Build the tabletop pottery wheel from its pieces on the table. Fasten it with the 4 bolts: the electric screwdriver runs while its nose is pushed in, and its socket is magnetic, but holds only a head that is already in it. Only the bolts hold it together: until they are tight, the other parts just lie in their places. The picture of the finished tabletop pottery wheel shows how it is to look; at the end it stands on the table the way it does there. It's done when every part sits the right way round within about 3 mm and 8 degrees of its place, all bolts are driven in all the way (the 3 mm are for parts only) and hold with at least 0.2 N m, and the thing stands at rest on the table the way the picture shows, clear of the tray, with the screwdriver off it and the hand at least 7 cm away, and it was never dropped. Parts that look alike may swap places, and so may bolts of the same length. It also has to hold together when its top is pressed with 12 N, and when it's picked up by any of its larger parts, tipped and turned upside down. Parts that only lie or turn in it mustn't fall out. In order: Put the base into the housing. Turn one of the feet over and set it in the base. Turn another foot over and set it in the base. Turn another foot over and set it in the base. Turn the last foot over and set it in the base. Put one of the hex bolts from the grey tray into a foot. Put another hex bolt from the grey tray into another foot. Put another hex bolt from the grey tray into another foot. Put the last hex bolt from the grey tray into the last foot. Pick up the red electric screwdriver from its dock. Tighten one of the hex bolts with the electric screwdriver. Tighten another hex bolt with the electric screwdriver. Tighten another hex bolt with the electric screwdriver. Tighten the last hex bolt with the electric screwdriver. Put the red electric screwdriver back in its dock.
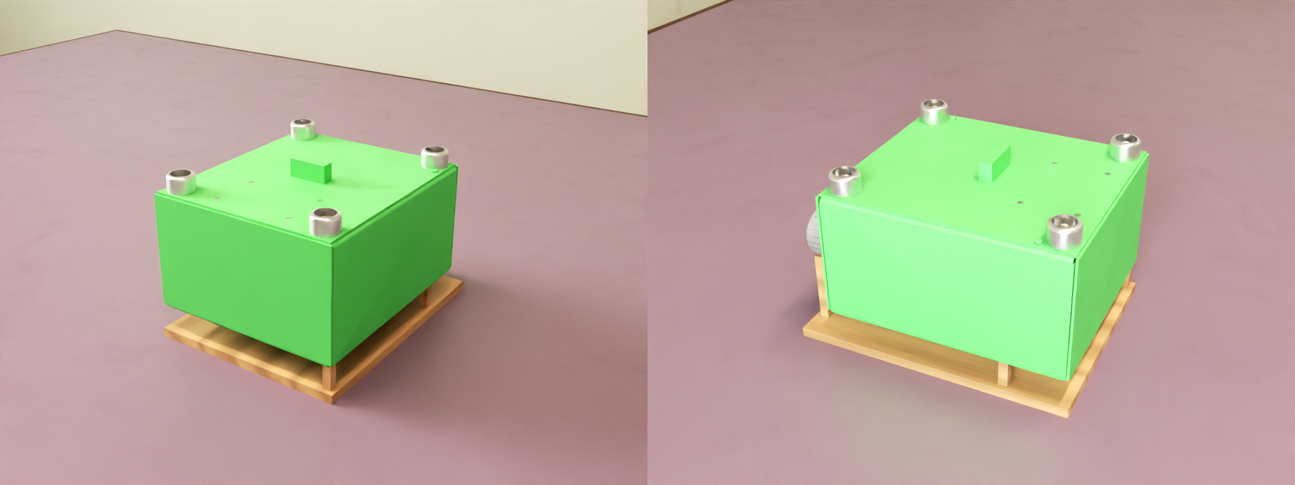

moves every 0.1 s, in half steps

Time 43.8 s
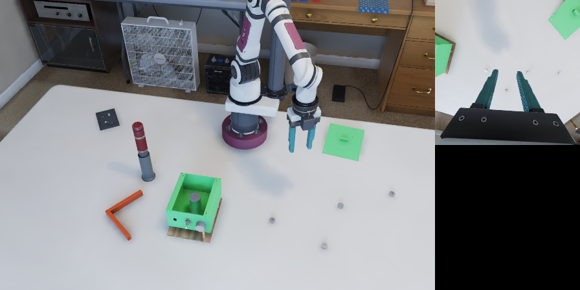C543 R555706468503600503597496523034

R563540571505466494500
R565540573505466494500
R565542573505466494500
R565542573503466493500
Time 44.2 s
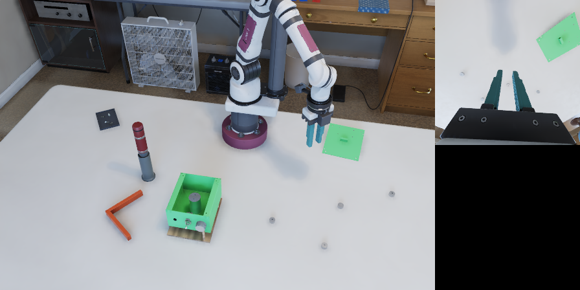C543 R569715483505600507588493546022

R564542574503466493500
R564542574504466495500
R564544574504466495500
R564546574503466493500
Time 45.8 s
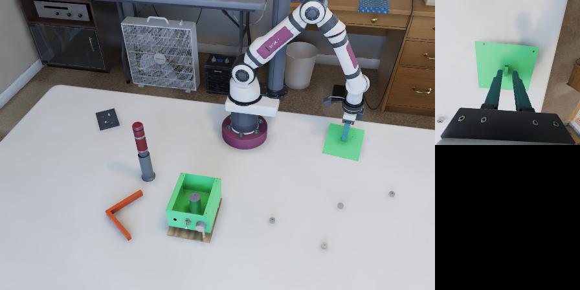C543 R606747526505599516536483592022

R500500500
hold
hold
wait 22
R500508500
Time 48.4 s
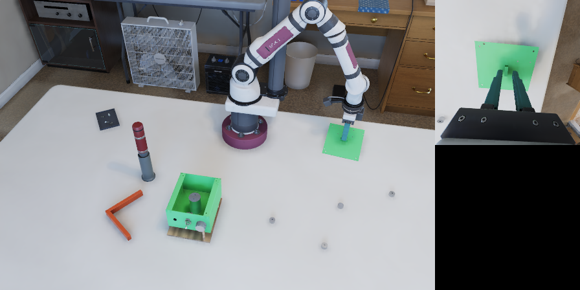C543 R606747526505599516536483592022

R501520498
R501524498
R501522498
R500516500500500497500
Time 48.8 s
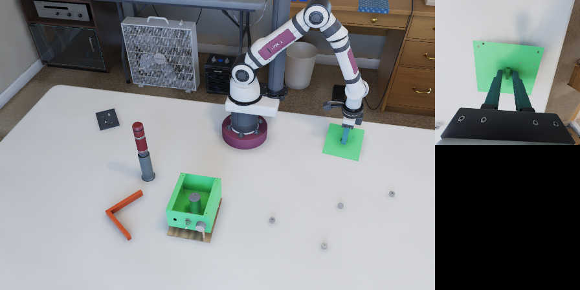C543 R606752526505599516536483592022

hold
hold
R502500501
R502500501500500500478
hold
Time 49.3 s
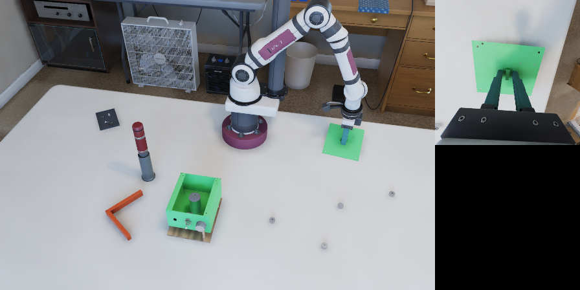C543 R606753526506599516536483592022

hold
hold
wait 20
R500498500
R498484499
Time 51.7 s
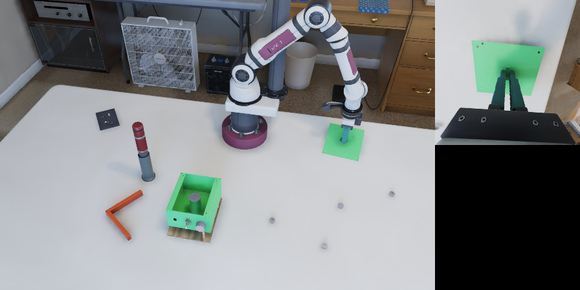C543 R606753526506599516536483592008

R495468496
R478458485499498502500
R456456472
R436458459499498502500
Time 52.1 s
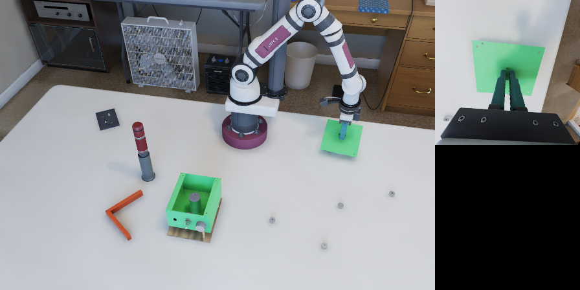C543 R601745523506599516535483592008

R423464449496498502500
R418468442495498503500
R418470439
R421472436496498505500
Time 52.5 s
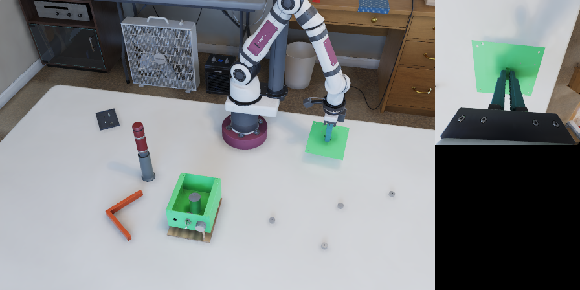C543 R587738513506599514534485593008

R423474433495496503500
R420474433495496503500
R419474435
R419476435496498505500
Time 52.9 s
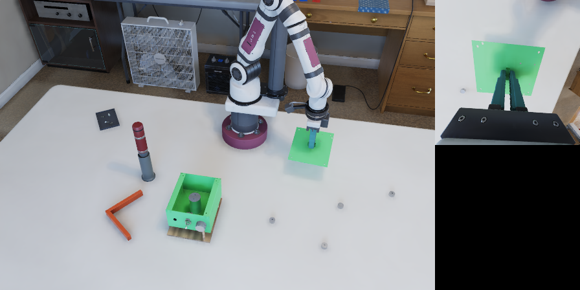C543 R570732499505599512532487594008

R419480432493496505500
R417480434
R418482436495498503500
R419482435495496503500
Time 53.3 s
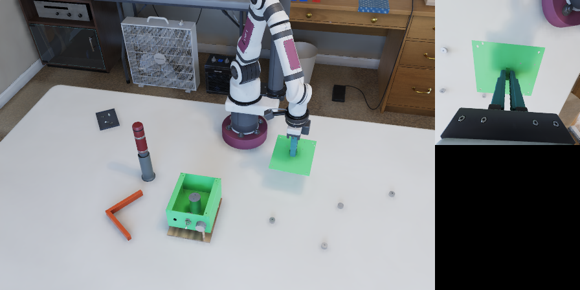C543 R551727483504599509530490595008

R417480434
R416478435496498505500
R415478437493498505500
R414482438495496503500
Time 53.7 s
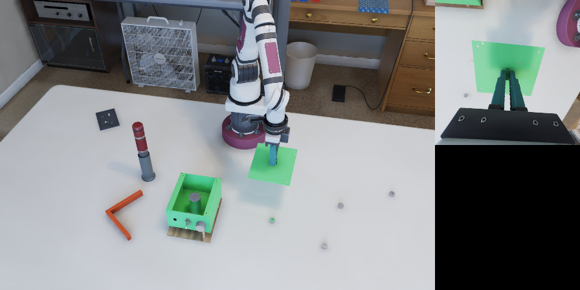C543 R533723470503600507528493596008

R410484443495496503500
R406484448
R405484452496498505500
R401488457496496505500
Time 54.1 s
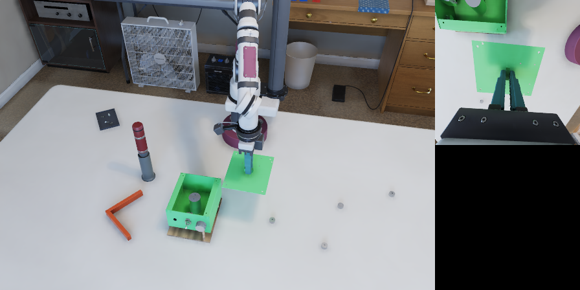C543 R514719459502600505526495596008

R399490463495496503500
R398492467
R400494474496498505500
R401500479496496505500
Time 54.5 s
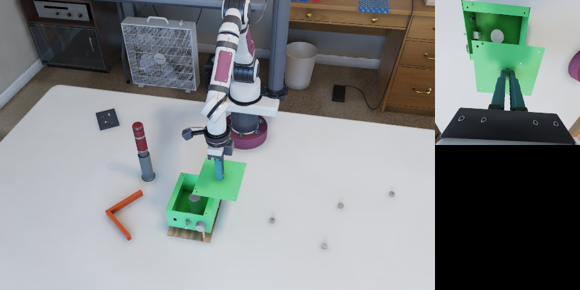C543 R493718452501600502524497597008

R406508483
R423520490496498502500
R447530496
R473534499
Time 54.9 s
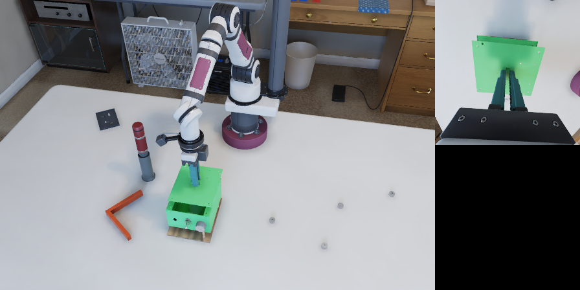C543 R477721449501600500522500597008

R490532500
R499528502
R502522501
R503512500
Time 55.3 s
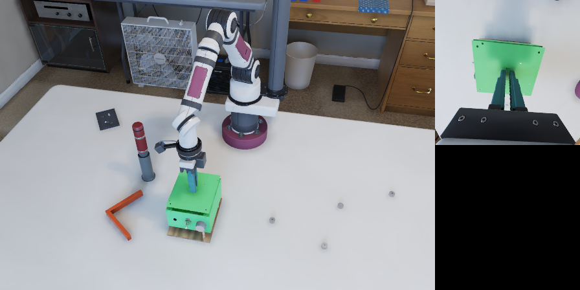C543 R475728450500600500522500597008

hold
hold
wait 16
R497502500
R497506500
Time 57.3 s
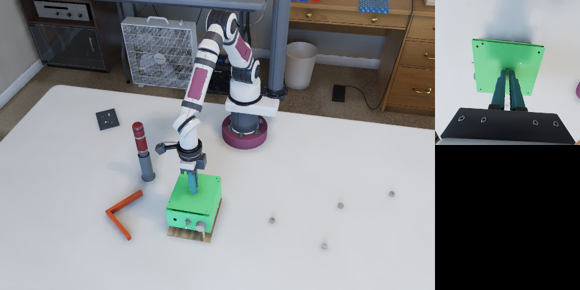C543 R475729449500600500522500597008

R498508499
R501510498
hold
hold
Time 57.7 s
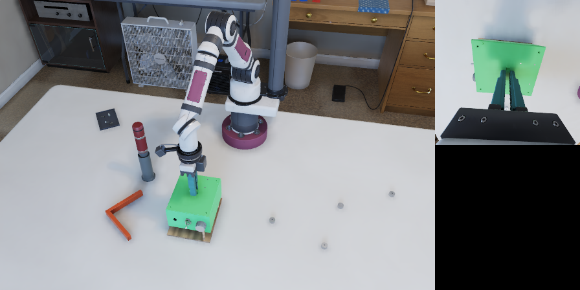C543 R475731449500600500522500597008

R500500500
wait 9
R500502500500500500514
hold
hold
hold
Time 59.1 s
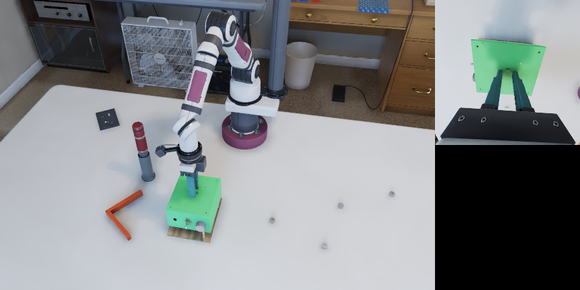C543 R475731449500600500522500597022

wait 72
R500498500
R500484500
R504470498
R522464492501494493500
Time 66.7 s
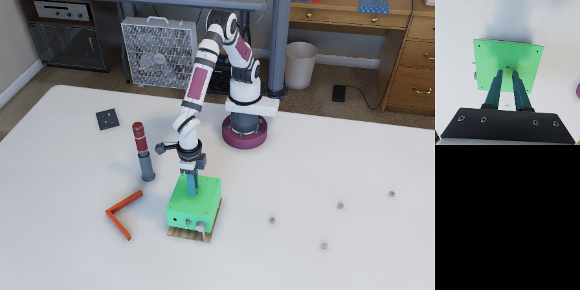C543 R476728449500600500523500597022

R545466485501488486506
R567486477502484478500
R583510474501480473500
R593528477500476472500
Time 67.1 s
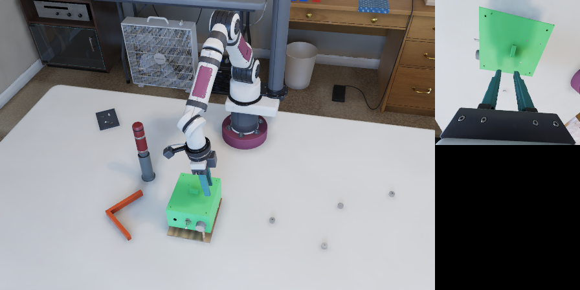C543 R489725445514599502511497599028

R599536479498476470500
R598540484499478469500
R594544486499478469500
R591548489501478470500
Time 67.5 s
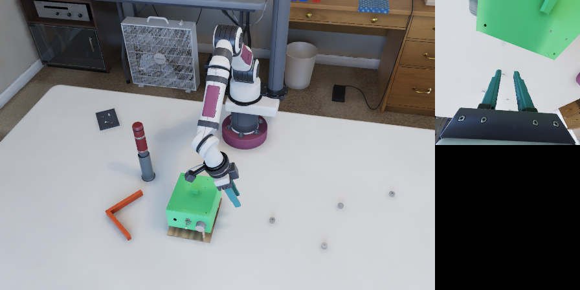C543 R509733441534594506493496600028

R590550493500478472500
R587550498499480473500
R578550501499482476500
R560546502499486479500
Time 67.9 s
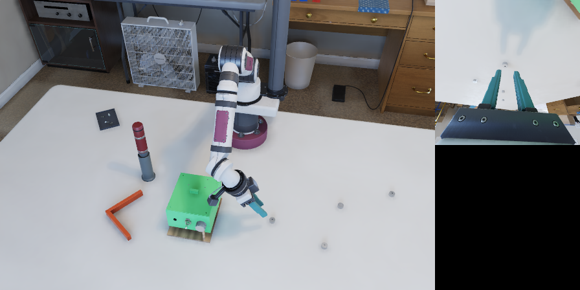C543 R526742440548587513478497598028

R542542503500492484500
R523534500499496492500
R508526499
R501516498
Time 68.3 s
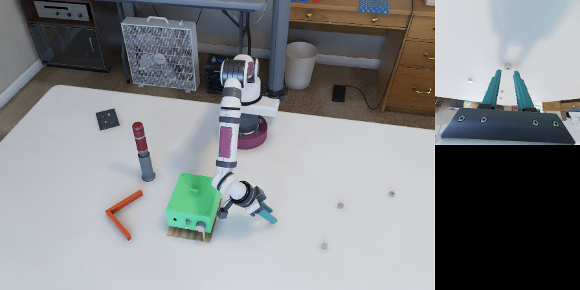C543 R534751440555582516472500596028

hold
hold
hold
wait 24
R502506501
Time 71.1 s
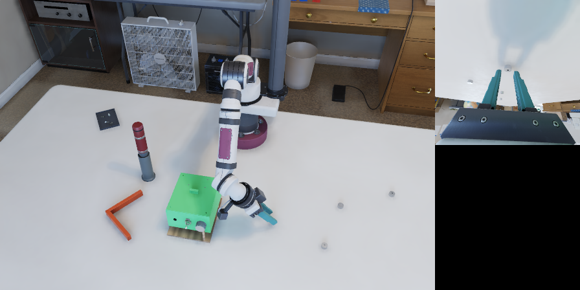C543 R534752440555582516472500596028

R502514501
R502518501
R500516500
R500510500
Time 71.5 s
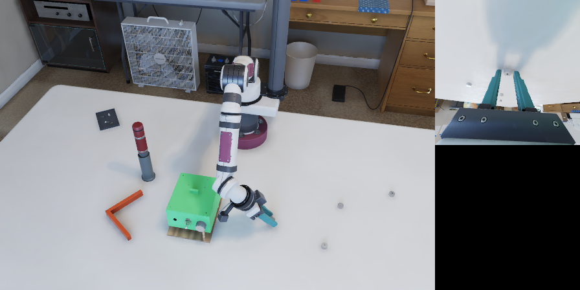C543 R534755441555582516472500596028

hold
hold
R500502500500500500486
hold
hold
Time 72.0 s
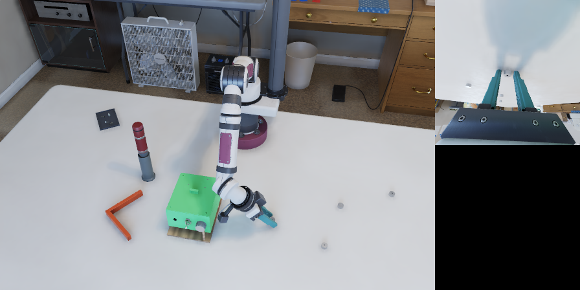C543 R534756440555582516472500596022

R500500500
R500500500500500500493
hold
hold
R500500500500500500504
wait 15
R500496500500500503500
R500490500498500509500
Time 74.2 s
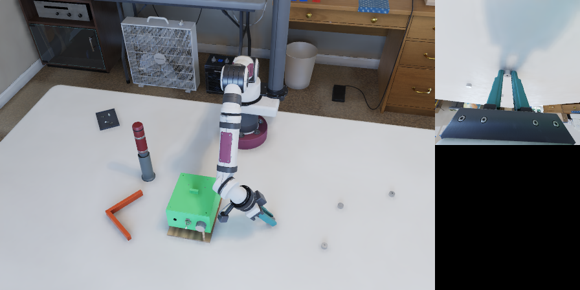C543 R534755440554583515473500596017

R500490500496500517500
R500494503495502529500
R499496502495504535500
R500498500494504536500
